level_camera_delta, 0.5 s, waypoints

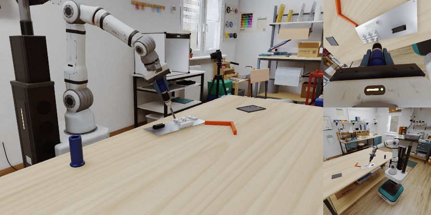R 9 214 1116, 35 90 27, -85 43 -32, 33. Base. Camera 1147, 0 25 97, 100 0 0

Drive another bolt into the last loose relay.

R512492508498500503467 B500500500
